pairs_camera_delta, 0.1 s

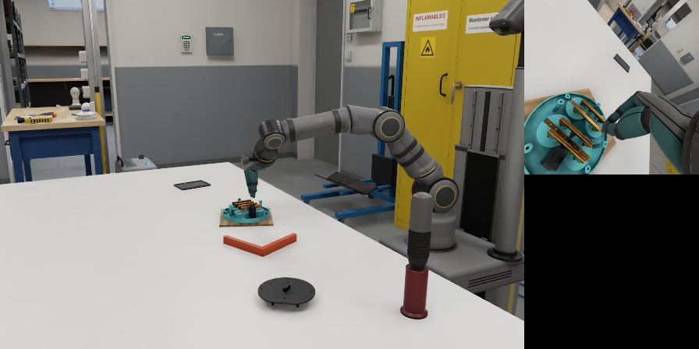R -28 57 1401, 2 98 21, -43 -19 88, 0, tips 12 38 104, 14 43 105, 5 38 54. Base. Camera 448, -1 -97 -23

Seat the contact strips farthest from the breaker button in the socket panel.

position x=-2 y=+8 z=+1 rotation rx=+0.0 ry=+0.0 rz=+0.1 thumb thumb_x=+1 thumb_y=+6 thumb_z=-2 index index_x=+1 index_y=-5 index_z=-3 middle middle_x=+0 middle_y=+0 middle_z=+0 | base forward=+0 left=+0 turn_left=+0.0
